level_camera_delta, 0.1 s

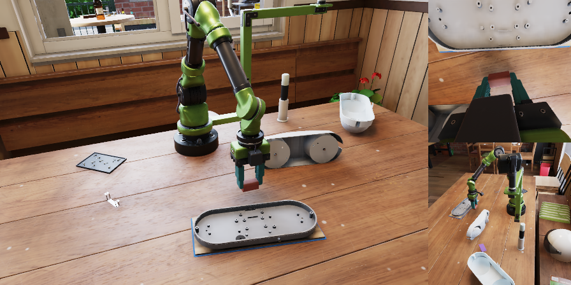R 77 496 664, 0 100 0, -96 0 -27, 46. Camera 556, -2 49 87, 100 5 0

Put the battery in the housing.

R499487466501506501495
